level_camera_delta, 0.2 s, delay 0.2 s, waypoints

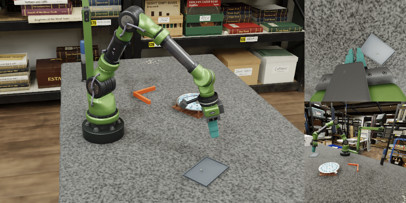R 228 674 1166, 23 97 1, 6 0 -100, 12. Camera 1534, 0 43 90, 100 -1 0

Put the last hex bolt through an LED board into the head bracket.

R468530421501560505500
